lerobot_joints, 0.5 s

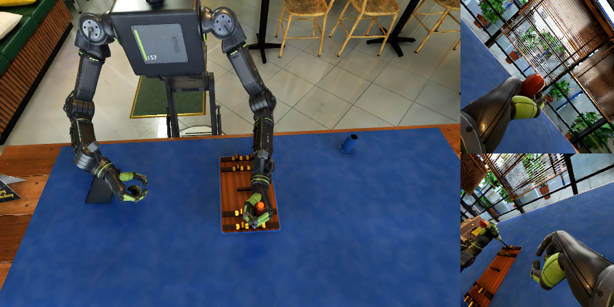R joints 29 31 -32 92 80 -41 33, 539 -52 125, -8 90 -42, 100 9 -1, 1, tips 18 35 107, 18 59 108, 6 43 74, -10 40 66, -21 39 60. L joints 28 28 -20 72 -21 7 142, 687 248 184, 63 -77 6, -76 -64 -12, 0, tips 35 -64 102, 20 -38 67, 6 -36 67, -9 -32 62, -22 -31 60. Torso joints 390. Base. Camera 860 225 824, -53 0 -85, 4 100 -2
{"right_j1.pos": 28.9, "right_j2.pos": 30.8, "right_j3.pos": -32.1, "right_j4.pos": 92.1, "right_j5.pos": 80.3, "right_j6.pos": -40.8, "right_j7.pos": 32.8, "right_grip.pos": 1, "right_thumb_x.pos": 17.7, "right_thumb_y.pos": 34.9, "right_thumb_z.pos": 106.7, "right_index_x.pos": 18.4, "right_index_y.pos": 59.4, "right_index_z.pos": 108.0, "right_middle_x.pos": 6.3, "right_middle_y.pos": 43.2, "right_middle_z.pos": 74.2, "right_ring_x.pos": -10.1, "right_ring_y.pos": 40.1, "right_ring_z.pos": 66.3, "right_little_x.pos": -21.3, "right_little_y.pos": 39.1, "right_little_z.pos": 59.8, "left_j1.pos": 28.5, "left_j2.pos": 28.0, "left_j3.pos": -19.9, "left_j4.pos": 72.1, "left_j5.pos": -21.4, "left_j6.pos": 6.5, "left_j7.pos": 141.8, "left_grip.pos": 0, "left_thumb_x.pos": 34.9, "left_thumb_y.pos": -64.5, "left_thumb_z.pos": 102.0, "left_index_x.pos": 19.9, "left_index_y.pos": -38.1, "left_index_z.pos": 67.0, "left_middle_x.pos": 5.5, "left_middle_y.pos": -36.4, "left_middle_z.pos": 67.0, "left_ring_x.pos": -9.3, "left_ring_y.pos": -32.4, "left_ring_z.pos": 62.5, "left_little_x.pos": -21.8, "left_little_y.pos": -31.2, "left_little_z.pos": 60.3, "t1.pos": 390.3, "forward.pos": 0.0, "left.pos": 0.0, "turn_left.pos": 0.0}

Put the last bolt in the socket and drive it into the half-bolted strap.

{"right_j1.pos": 28.8, "right_j2.pos": 30.8, "right_j3.pos": -32.1, "right_j4.pos": 92.2, "right_j5.pos": 80.3, "right_j6.pos": -40.8, "right_j7.pos": 32.8, "right_grip.pos": 1, "right_thumb_x.pos": 17.7, "right_thumb_y.pos": 35.5, "right_thumb_z.pos": 106.7, "right_index_x.pos": 18.4, "right_index_y.pos": 59.3, "right_index_z.pos": 108.0, "right_middle_x.pos": 6.3, "right_middle_y.pos": 43.3, "right_middle_z.pos": 74.5, "right_ring_x.pos": -10.1, "right_ring_y.pos": 40.0, "right_ring_z.pos": 66.4, "right_little_x.pos": -21.2, "right_little_y.pos": 38.6, "right_little_z.pos": 59.2, "left_j1.pos": 28.5, "left_j2.pos": 28.5, "left_j3.pos": -20.4, "left_j4.pos": 72.7, "left_j5.pos": -21.2, "left_j6.pos": 5.9, "left_j7.pos": 142.1, "left_grip.pos": 0, "left_thumb_x.pos": 34.6, "left_thumb_y.pos": -65.7, "left_thumb_z.pos": 101.5, "left_index_x.pos": 20.4, "left_index_y.pos": -46.4, "left_index_z.pos": 56.3, "left_middle_x.pos": 5.4, "left_middle_y.pos": -46.9, "left_middle_z.pos": 59.6, "left_ring_x.pos": -10.8, "left_ring_y.pos": -44.1, "left_ring_z.pos": 54.2, "left_little_x.pos": -22.2, "left_little_y.pos": -41.1, "left_little_z.pos": 48.3, "t1.pos": 390.4, "forward.pos": 0.0, "left.pos": 0.1, "turn_left.pos": 0.0}
